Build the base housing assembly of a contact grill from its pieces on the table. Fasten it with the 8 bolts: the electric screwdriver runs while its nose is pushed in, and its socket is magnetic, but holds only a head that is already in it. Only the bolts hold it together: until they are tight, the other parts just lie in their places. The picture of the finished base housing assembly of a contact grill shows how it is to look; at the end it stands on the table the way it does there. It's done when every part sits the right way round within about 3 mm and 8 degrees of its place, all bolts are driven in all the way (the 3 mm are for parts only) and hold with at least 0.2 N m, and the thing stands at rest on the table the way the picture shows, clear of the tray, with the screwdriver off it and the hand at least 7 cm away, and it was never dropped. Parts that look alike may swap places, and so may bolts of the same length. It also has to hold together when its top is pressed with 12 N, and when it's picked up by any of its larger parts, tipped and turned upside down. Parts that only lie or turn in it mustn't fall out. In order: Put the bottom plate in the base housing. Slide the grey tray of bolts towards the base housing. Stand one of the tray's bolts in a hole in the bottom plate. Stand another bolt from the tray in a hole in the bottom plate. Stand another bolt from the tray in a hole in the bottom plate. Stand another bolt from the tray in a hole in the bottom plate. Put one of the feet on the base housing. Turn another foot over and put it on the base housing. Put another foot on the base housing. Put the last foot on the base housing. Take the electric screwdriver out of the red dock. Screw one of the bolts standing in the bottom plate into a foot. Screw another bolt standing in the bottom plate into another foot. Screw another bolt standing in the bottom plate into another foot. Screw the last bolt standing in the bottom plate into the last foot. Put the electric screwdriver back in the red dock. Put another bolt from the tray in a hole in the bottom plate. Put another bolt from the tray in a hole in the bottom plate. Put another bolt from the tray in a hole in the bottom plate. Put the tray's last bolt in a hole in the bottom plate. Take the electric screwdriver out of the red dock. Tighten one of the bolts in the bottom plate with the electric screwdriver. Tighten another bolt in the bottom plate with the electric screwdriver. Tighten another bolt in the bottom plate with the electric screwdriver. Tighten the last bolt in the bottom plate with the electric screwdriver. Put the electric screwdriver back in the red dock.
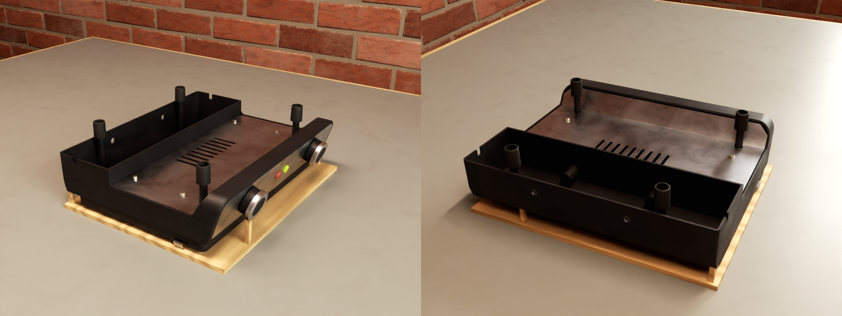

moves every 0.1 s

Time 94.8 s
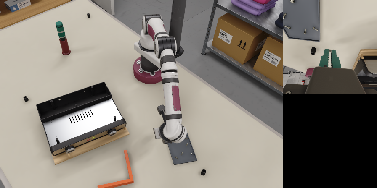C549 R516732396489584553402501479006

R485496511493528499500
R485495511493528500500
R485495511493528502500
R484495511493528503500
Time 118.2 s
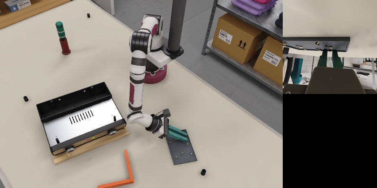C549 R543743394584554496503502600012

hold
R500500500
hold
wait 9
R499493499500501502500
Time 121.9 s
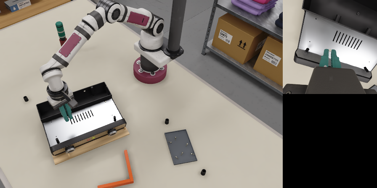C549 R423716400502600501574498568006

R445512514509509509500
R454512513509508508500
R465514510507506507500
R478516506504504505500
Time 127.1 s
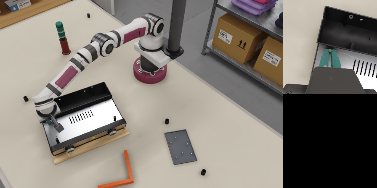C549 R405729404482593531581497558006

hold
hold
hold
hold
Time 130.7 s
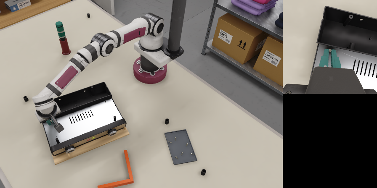C549 R405729404482593531581497558006

hold
hold
hold
R502494498499499499500
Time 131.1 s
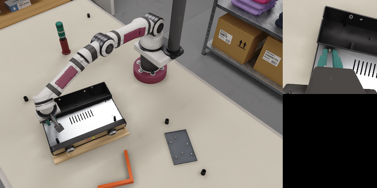C549 R405729404482593531581497558012

R505486495497497498500
R516481490494495495500
R530480485490493492500
R543483482489492491500
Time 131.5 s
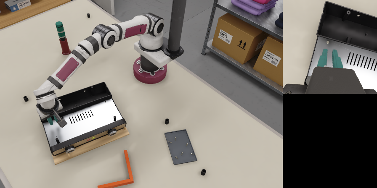C549 R411722400486597522577497564012

R552486480489492490500
R556488479489491489500
R557490480489491488500
R557491481489491488500
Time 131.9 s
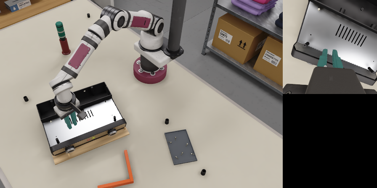C549 R433717392497600505568498574012

R557491481490492488500
R559492482490492487500
R559493483490491487500
R559495485491491487500
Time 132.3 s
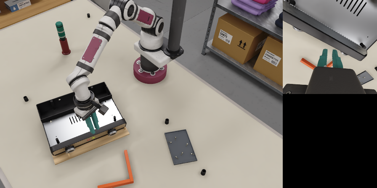C549 R456714385513599492558499581012

R561497485491491486500
R562498486492491486500
R561498488492491486500
R560501491492491485500
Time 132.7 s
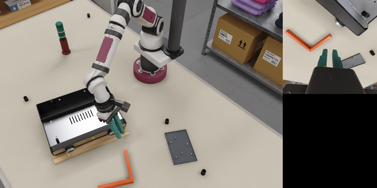C549 R480713380531594484547499588012

R560506493492491485500
R559510495493491485500
R558512496494491485500
R557516496494491484500
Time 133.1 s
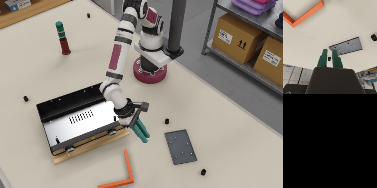C549 R504717377551584481536500593012

R556519497494491484500
R554521497494491484500
R554522497495491484500
R553522498496491485500
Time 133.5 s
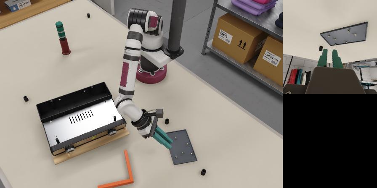C549 R526726376569570483523500597012

R552522500496491485500
R544521501496493487500
R533520501497495490500
R520519500498497494500
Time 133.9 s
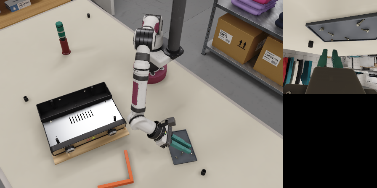C549 R544735376582557489513501599012

R510518499499499497500
R504513500
hold
hold
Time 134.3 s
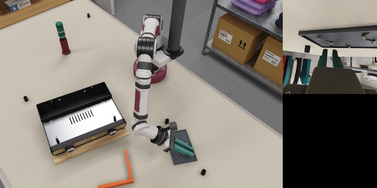C549 R547740376583554489512502599012

hold
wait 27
R501500500
R501502500500499500500
R501505501500498500500
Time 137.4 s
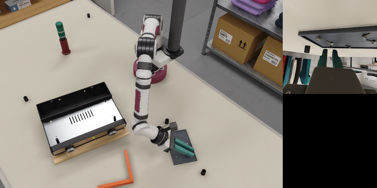C549 R547741376583554490511502599012

R501506501500498500500
R502506501500498500500
R501504500
hold
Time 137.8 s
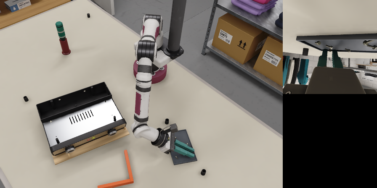C549 R548743376584554492509502600012

hold
R500500500500500500488
hold
hold
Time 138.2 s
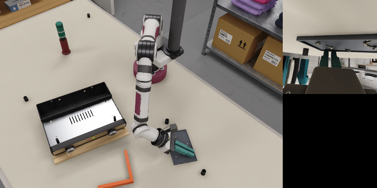C549 R548743376584554492509502600006

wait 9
R499495501500500501500
R497486502501499504500
R489481508501497510500
R476481516502495515500
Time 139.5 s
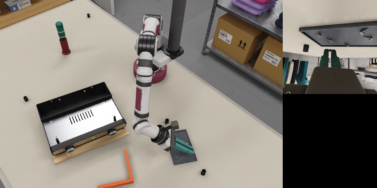C549 R546738377580560493507502600006

R463487523502494519500
R455493528502493520500
R451496532502493521500
R448495534501493522500
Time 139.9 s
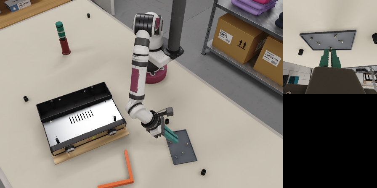C549 R529733388562579499499502600006

R448493534501493522500
R449492532501493521500
R449490530501494521500
R447489530500494521500
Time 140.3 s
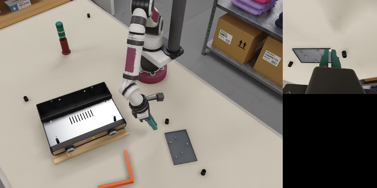C549 R508729401537593502491501600006

R446488528500494522500
R444487525499493522500
R443487519499493522500
R443487515498494521500
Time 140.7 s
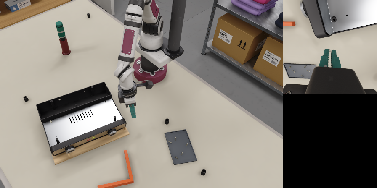C549 R487724411509600501482500598006

R448489510498495520500
R456493507498496517500
R469501504499497513500
R483510503
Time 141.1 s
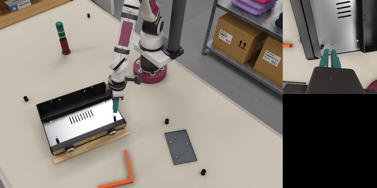C549 R470721414487599498476499597006

R494512502
R499507501
R500502500
hold
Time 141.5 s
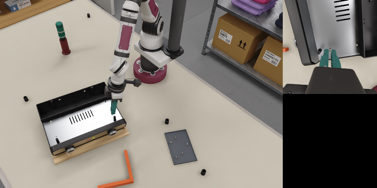C549 R468724414485599498476498597006

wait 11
R500501500
R500504500499500499500
R501506501
R501507501499500498500
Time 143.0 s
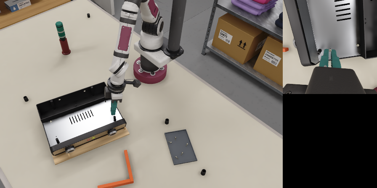C549 R468725414486599497476499597006

R501506502
R501505501499500499500
R501504501
R500502501
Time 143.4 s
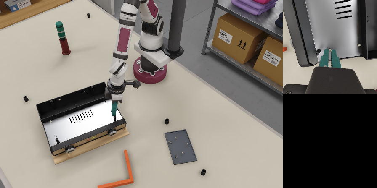C549 R469728415487599496476501597006

R499501501
R499501500
R499501499
R498501500
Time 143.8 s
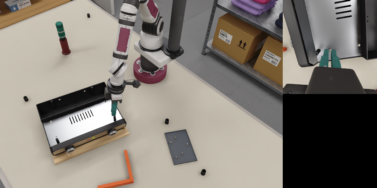C549 R468728415488599496476501597006

hold
R498501499
R498502499500500501500
R498502500500500503500
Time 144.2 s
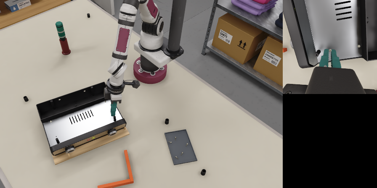C549 R468728415487599496476501597006

R499502502499500505500
R500501501499500508500
R500502501499500511500
R501502501498500513500
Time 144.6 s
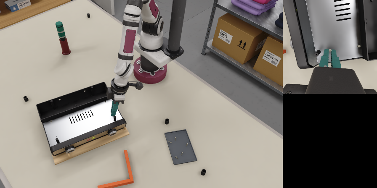C549 R468728415476597495476500597006

R501502501497500512500
R501501500498500507500
R501501500
hold
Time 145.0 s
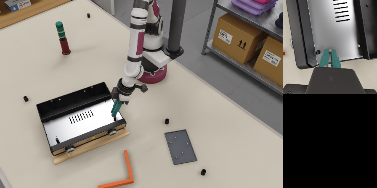C549 R469729415466594492476500597006

hold
hold
hold
hold
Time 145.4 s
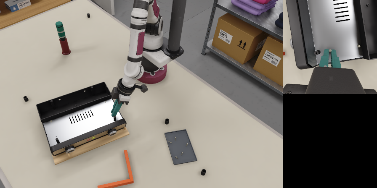C549 R469729415466594492476500597006

hold
hold
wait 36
R501500500500500500514
R501500500500500500506
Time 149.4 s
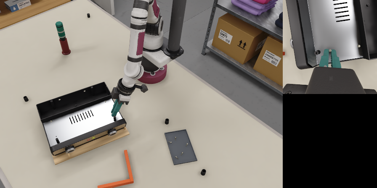C549 R469729415466594492476500597006

hold
hold
hold
hold
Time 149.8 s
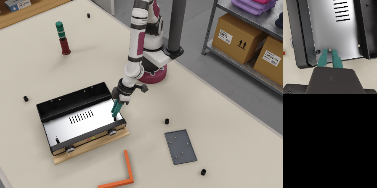C549 R469729415466594492476500597012

hold
R501495500500496498500
R503489499501490497500
R507481498502484495500
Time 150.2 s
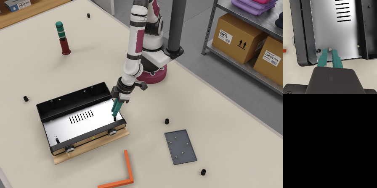C549 R469727415468594490470500595012

R512475496503480493500
R515475494504476492500
R515479493505473492500
R516480493506472492500
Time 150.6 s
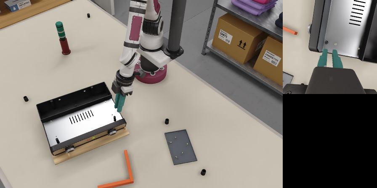C549 R475717413481597487441499581012

R518478491506471492500
R518476490507471492500
R518475490508471493500
R518475491509471495500
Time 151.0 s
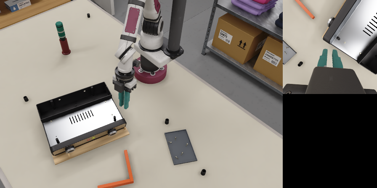C549 R482707409496600492414500551012

R519475492509471496500
R517477492510472496500
R517479492510472497500
R516482492510472498500
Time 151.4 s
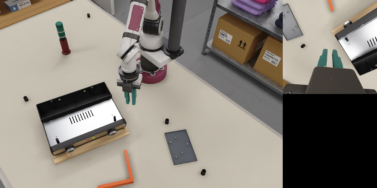C549 R490698406501600505401501513012

R516484493510471500500
R519486492510471501500
R524486489510472502500
R526490488510472503500
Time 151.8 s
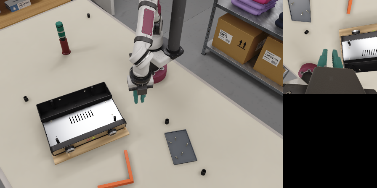C549 R498691403495598518404500473012

R526495487510472503500
R525500487509472504500
R524503487508472505500
R524508486507472506500
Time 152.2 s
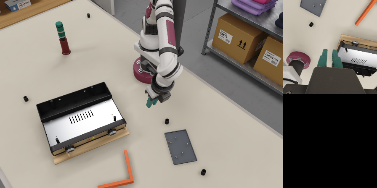C549 R509690398480594526422501437012

R524512485506472507500
R520514487506472507500
R515513490505472508500
R512515492504472508500
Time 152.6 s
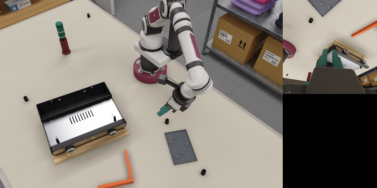C549 R517696393460589523453502412012

R511518493503472508500
R511522493502472509500
R512524492501472509500
R513525491500472509500
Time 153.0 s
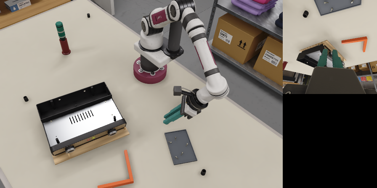C549 R522705391443582507491502400012

R513526490499472509500
R514526490498472509500
R515526489498472509500
R515525489497472509500
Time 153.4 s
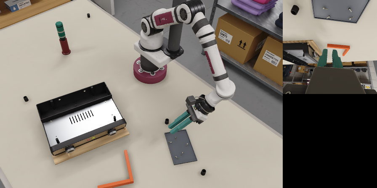C549 R527716388434573481530502405012

R515523489496472508500
R516523489495471507500
R517524489494471507500
R516524489493472507500
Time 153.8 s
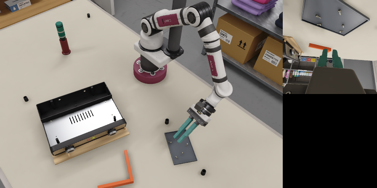C549 R533726384440563451565502424012

R515522489493473506500
R513521492494478504500
R511520494496485502500
R506519496498492500500
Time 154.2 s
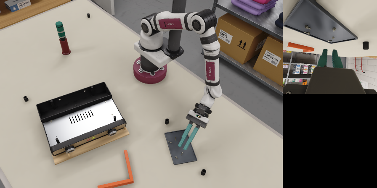C549 R538735380454554430585503447012

R502517498
R500511499
R500505500
hold
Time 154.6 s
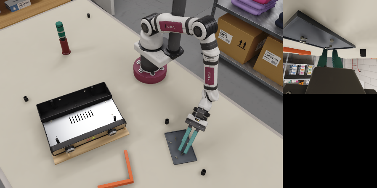C549 R539740380456554428586502449012

hold
hold
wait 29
R500503499
R500505499
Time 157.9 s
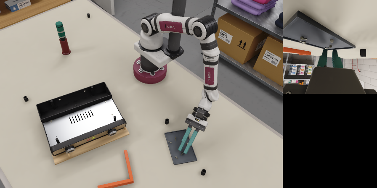C549 R539740380457554428586502449012

R500506499
R501506500
hold
R500502500
